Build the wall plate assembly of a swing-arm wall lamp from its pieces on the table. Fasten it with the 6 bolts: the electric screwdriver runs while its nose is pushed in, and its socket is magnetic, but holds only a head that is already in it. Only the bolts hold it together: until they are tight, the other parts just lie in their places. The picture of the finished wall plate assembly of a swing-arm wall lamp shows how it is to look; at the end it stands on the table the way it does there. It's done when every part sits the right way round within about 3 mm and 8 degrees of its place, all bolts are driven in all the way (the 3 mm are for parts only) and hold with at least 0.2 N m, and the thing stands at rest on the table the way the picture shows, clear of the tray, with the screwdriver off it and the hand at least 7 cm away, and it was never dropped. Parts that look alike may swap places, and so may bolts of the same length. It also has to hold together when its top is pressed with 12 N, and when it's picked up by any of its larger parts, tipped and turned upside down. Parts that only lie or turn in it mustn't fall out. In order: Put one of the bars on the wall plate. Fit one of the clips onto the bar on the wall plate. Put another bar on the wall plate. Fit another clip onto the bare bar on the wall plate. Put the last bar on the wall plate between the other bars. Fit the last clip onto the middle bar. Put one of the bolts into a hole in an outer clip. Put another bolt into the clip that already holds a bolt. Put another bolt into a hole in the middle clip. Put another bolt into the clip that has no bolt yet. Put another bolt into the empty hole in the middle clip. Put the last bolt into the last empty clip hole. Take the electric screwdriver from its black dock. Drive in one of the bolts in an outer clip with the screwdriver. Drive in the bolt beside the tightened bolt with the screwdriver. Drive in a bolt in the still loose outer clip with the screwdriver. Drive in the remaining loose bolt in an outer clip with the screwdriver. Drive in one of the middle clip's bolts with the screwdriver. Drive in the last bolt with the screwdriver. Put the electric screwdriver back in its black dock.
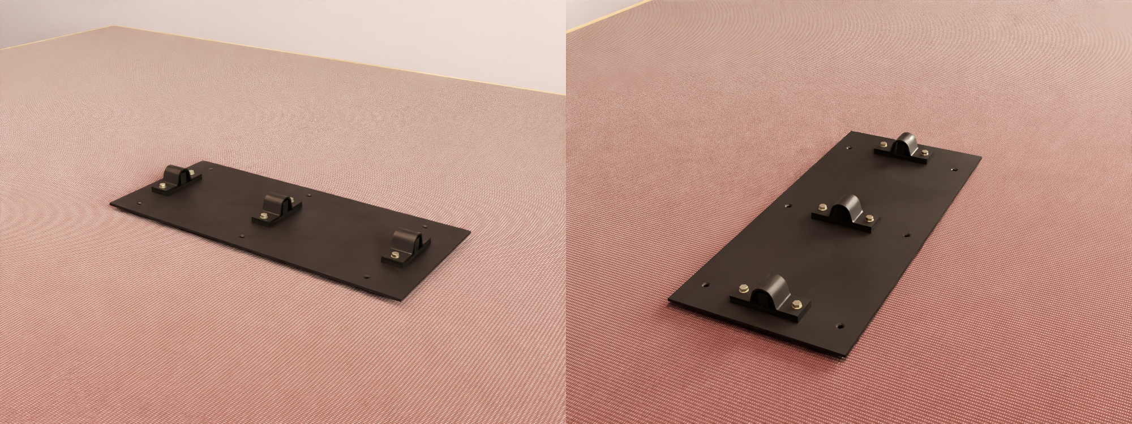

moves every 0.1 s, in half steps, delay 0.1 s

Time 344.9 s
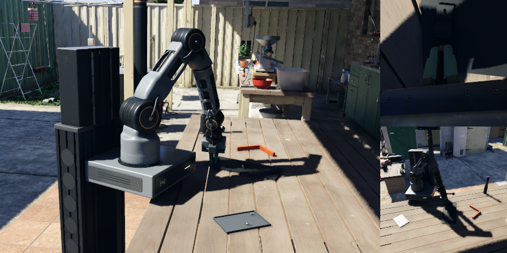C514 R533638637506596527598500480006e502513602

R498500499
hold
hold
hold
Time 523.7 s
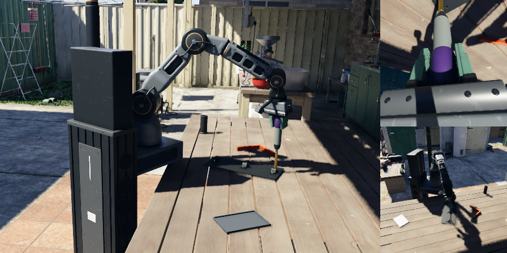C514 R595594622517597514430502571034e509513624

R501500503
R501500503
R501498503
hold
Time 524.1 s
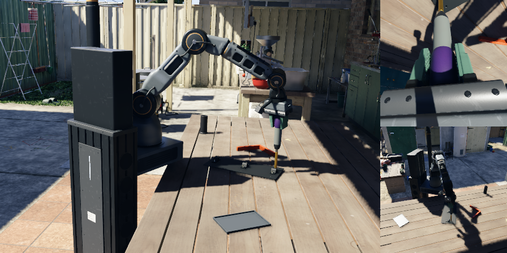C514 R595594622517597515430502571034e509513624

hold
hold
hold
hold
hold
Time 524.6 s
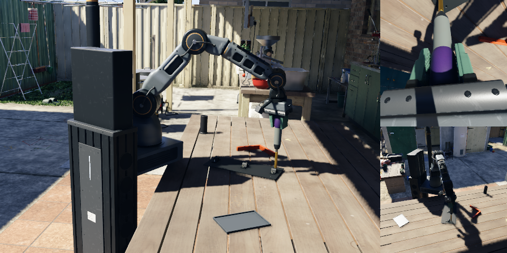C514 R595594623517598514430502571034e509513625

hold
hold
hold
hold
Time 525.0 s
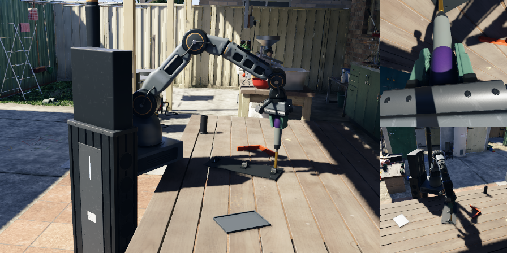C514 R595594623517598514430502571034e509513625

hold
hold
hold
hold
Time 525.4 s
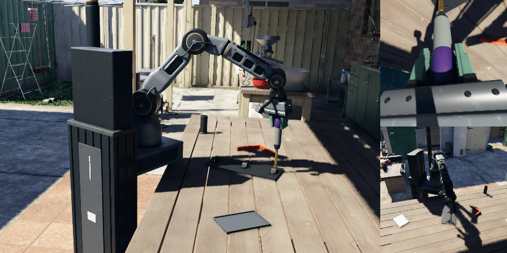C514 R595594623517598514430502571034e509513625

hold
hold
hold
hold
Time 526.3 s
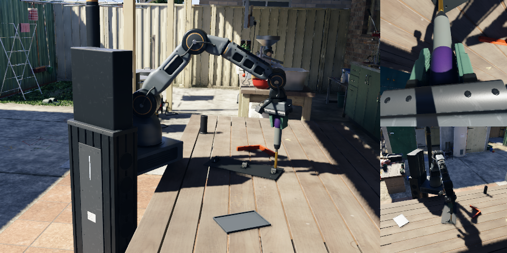C514 R595594623517598514430502571034e509513625

hold
hold
hold
hold
hold
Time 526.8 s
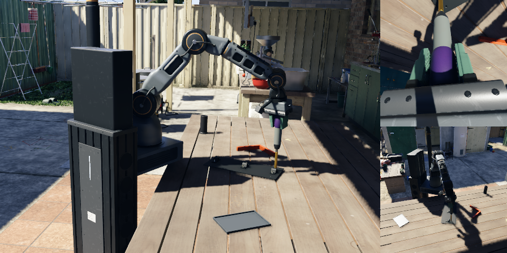C514 R595594623517598514430502571034e509513625

hold
hold
hold
hold
hold
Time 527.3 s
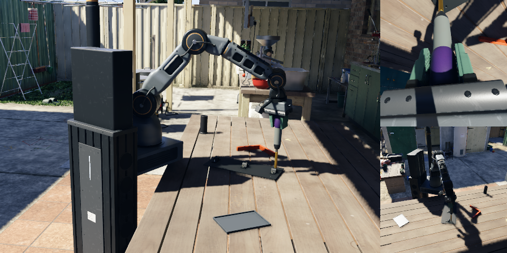C514 R595594623517598514430502571034e509513625

hold
hold
hold
hold
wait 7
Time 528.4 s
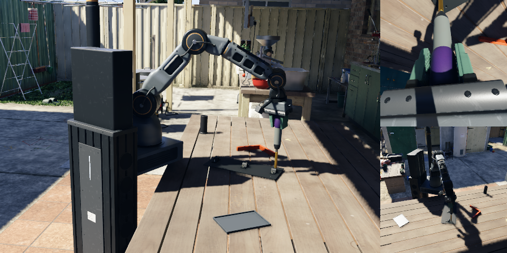C514 R595594623517598514430502571034e509513625

hold
hold
hold
hold
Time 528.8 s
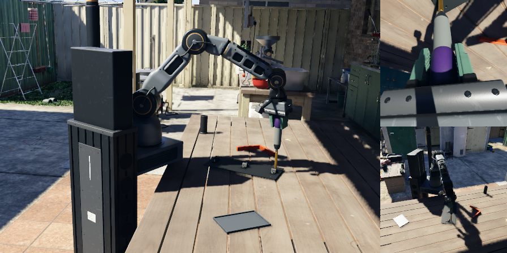C514 R595594623517598514430502571034e509513625

hold
hold
hold
hold
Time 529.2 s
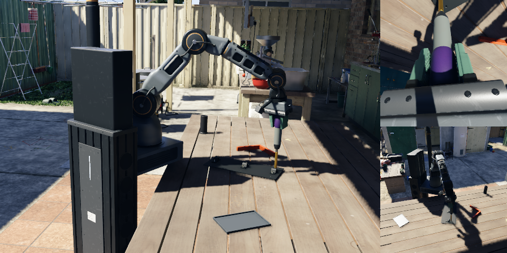C514 R595594623517598514430502571034e509513625

hold
hold
hold
hold
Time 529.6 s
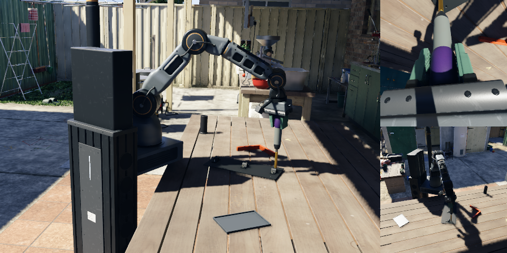C514 R595594623517598514430502571034e509513625

hold
hold
hold
hold
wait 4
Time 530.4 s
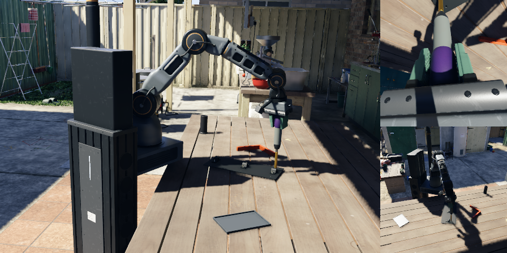C514 R595594623517598514430502571034e509513625

R500498500
R500502500
R500506500
R500508500
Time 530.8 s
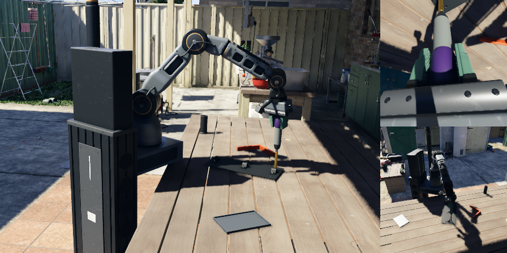C514 R595594623517598514430502571034e509513625

R500510500
hold
R500508500
R500508500
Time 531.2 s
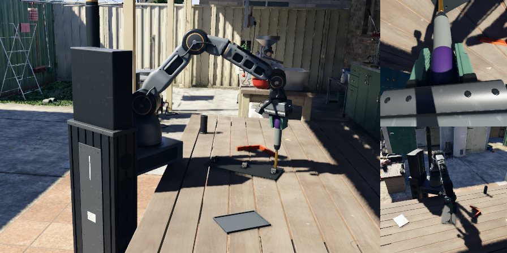C514 R595595623517598514430502571034e510513625

hold
R500510500
hold
hold
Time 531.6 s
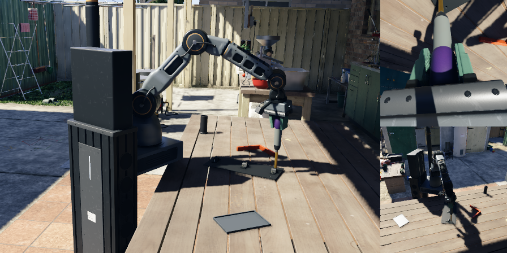C514 R595595623517598514430502571034e510513625

hold
hold
R500510500
hold
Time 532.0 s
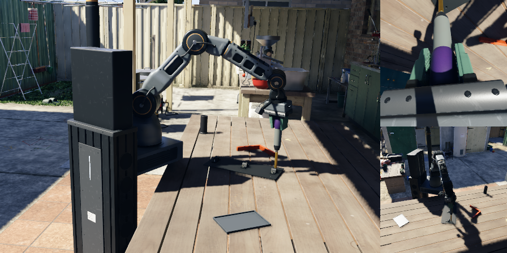C514 R595595623517598514430502571034e510514625

hold
hold
hold
R500510500
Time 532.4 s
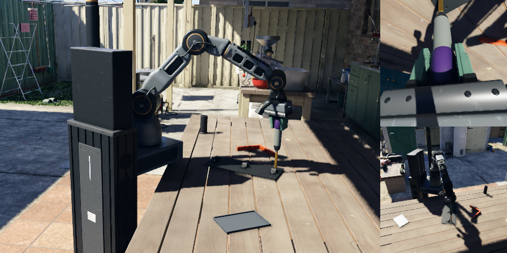C514 R595595623517598514430502571034e510514624

hold
hold
hold
hold
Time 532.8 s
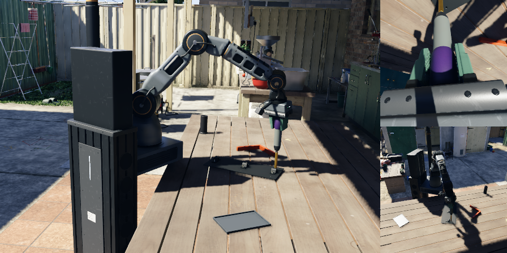C514 R595595623517598514430502571034e510514624

R500510500
hold
hold
hold
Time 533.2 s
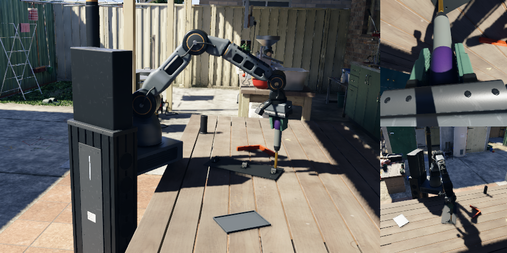C514 R595596623517598514430502571034e510514624

hold
R500510500
hold
hold
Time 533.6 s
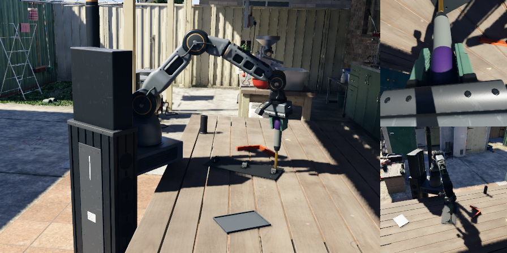C514 R595596623517598514430502571034e510514624

hold
hold
R500510500
hold
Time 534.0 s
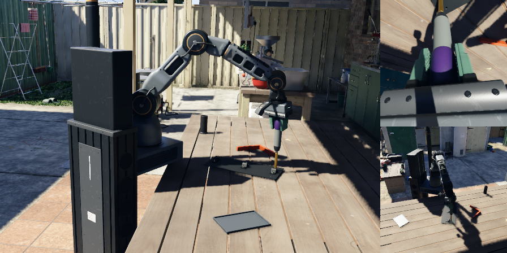C514 R595596623517598514430502571034e510514624

hold
hold
hold
R500510500
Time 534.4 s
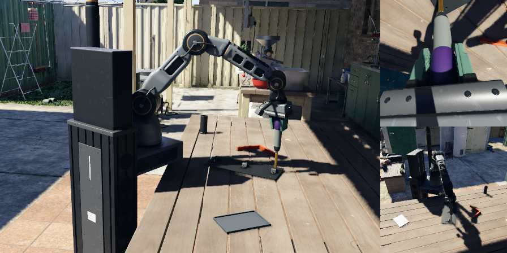C514 R595596623517598514430502571034e510514624

R500510500500502500500
hold
hold
R499510502
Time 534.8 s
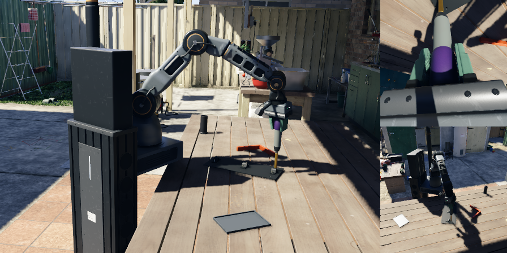C514 R595596622517598514430502572034e510514624

hold
hold
hold
hold
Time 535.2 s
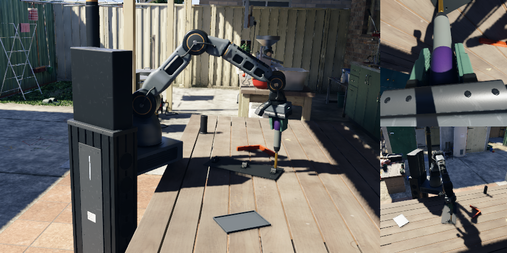C514 R595596623517598514430502571034e510514625

R500510500
hold
hold
hold
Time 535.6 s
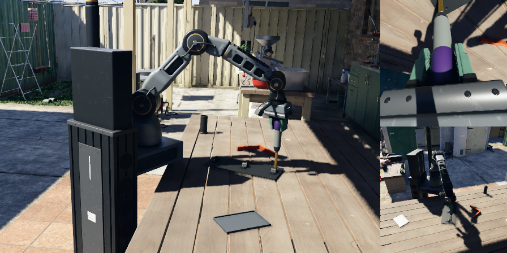C514 R595596623517597514430502572034e510514624

hold
hold
hold
hold
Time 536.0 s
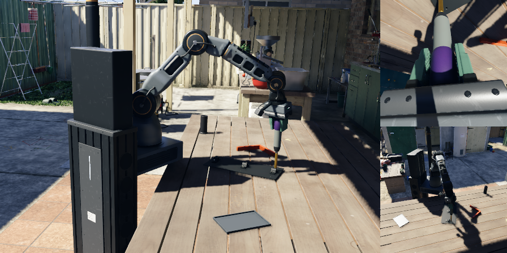C514 R595596623517597514430502572034e510514624

hold
hold
hold
hold
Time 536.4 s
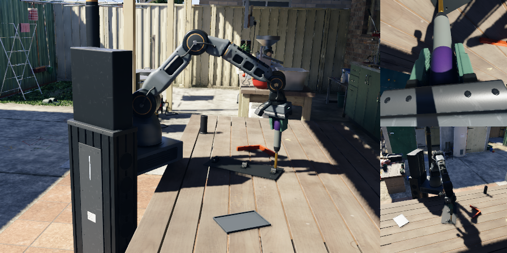C514 R595596623517597514430502572034e510514624

hold
hold
hold
hold
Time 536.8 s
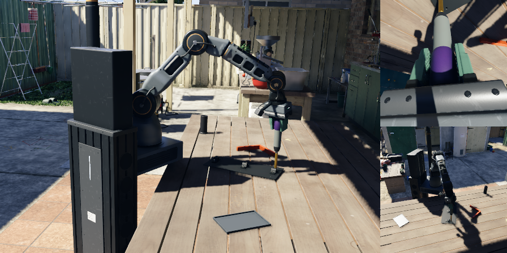C514 R595596623517597514430502572034e510514624

hold
hold
R500506500
R500498500
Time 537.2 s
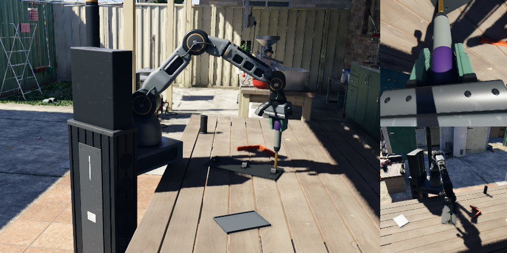C514 R595596623517597514430502572034e510514624

R499496506497500501500
R499500518488500500500
R498502527482500499500
R499502534479500500500
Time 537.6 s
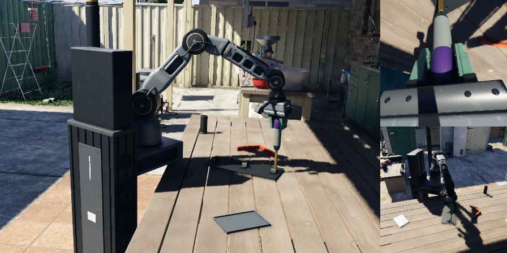C514 R595596625517598509430506572034e509513626

R499504534479500500500
R499504534479500500500
R498504531482500499500
R496504530483500497500
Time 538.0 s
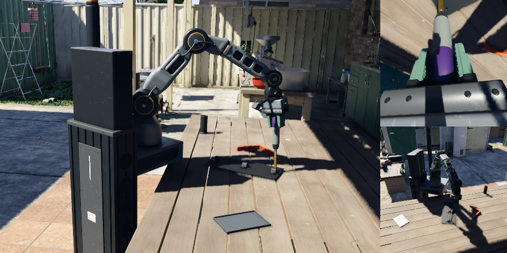C514 R595597632518598492431518570034e509513632

R497504529485498498500
R500504528487498499500
R501500526488500500500
R500496523491500499500
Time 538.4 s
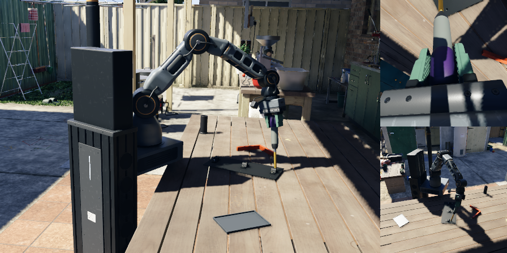C514 R594598638518596480430527567034e510514637

R499494518494500499500
hold
hold
hold
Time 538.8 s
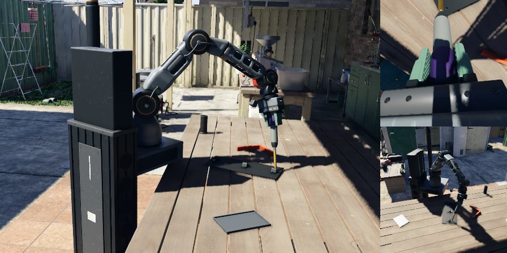C514 R595598641519595477431530565034e510514639

R500498500498500499500
R500498500
hold
hold
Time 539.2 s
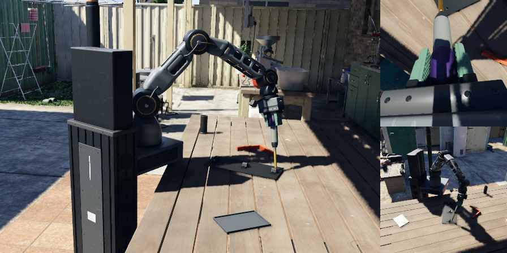C514 R595598641520595476431531565034e510514639

hold
hold
hold
hold
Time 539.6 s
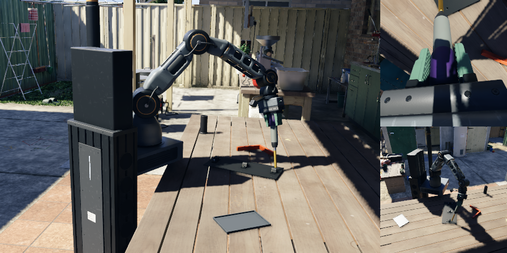C514 R595598641520595476431531565034e510514639

hold
hold
hold
hold
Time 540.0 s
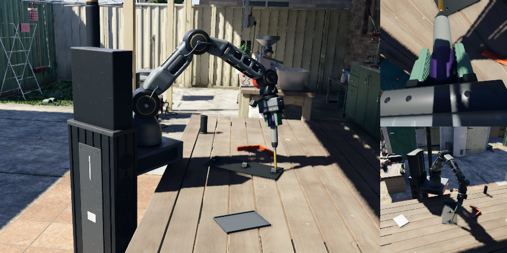C514 R595598641520595476431531565034e510514639

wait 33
R498496499
R498488499
R497478494502500501500
R496458475511500502500
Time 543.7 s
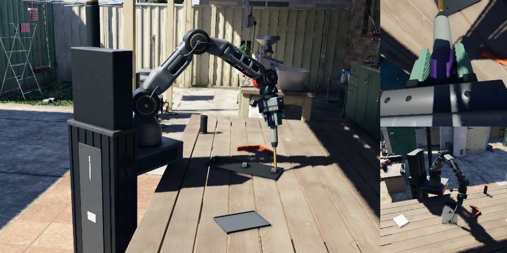C514 R594597641519595476431531565034e509514639

R491444451520500502500
R486446425530500501500
R482464408534500501500
R479486400536500502500
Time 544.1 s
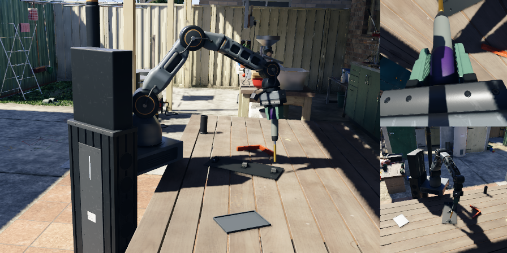C514 R593588631518598489430521569034e505510632

R482502408532500500500
R488516437522500501500
R493520468513500501500
R496514491
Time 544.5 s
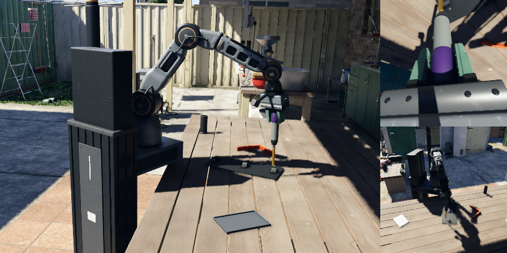C514 R589587613517598511430504572034e503509622

hold
hold
hold
hold
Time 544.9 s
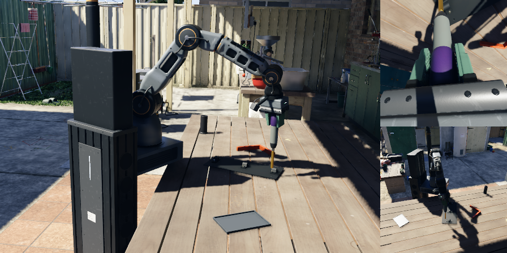C514 R589590611517598514430502572034e503509621

R500498500
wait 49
R504504509502500501500
R507512520
R507514520
R503510511
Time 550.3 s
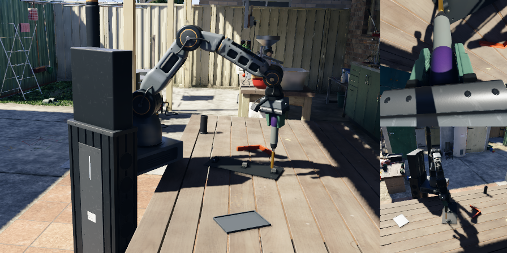C514 R590591613517598514430501572034e505510622

hold
hold
hold
hold
R500498500
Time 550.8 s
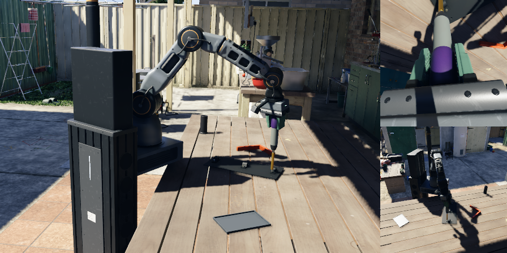C514 R590593615517598514430501572034e505511622

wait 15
R498502499
R498504499
R498506499
R501504498
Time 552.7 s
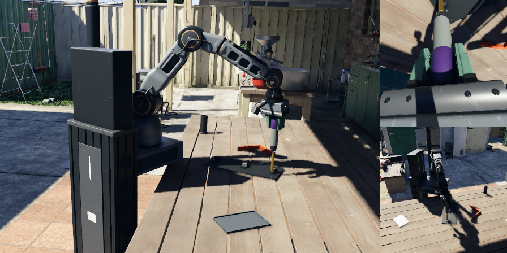C514 R590593615517598514430501572034e505511622

R500504500
hold
R502502501
R503502499
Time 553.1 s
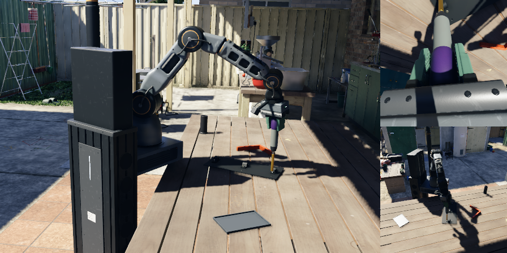C514 R590594615517598514430501572034e506511622

R505502499
R505502499
R507502500
R507502500
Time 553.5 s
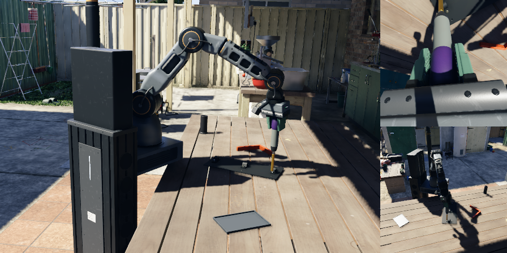C514 R590594614515598515430500572034e507512622

R505500499
hold
hold
R500500500
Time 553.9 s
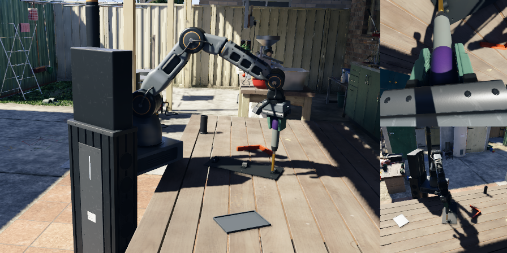C514 R591594614516598515430501572034e507512621

hold
hold
hold
hold
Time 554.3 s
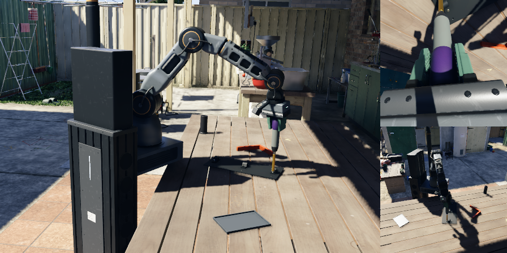C514 R591594614516598514430501572034e507512621

hold
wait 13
R500500500
R500504500
R500508500
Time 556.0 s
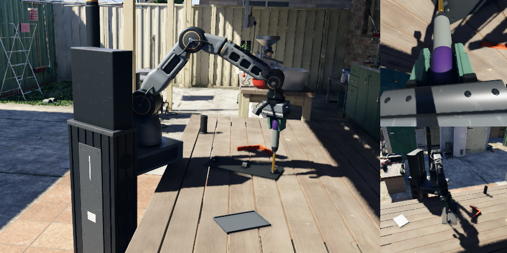C514 R591594614516598514430501572034e507512621

hold
R500508500
R500508500
hold
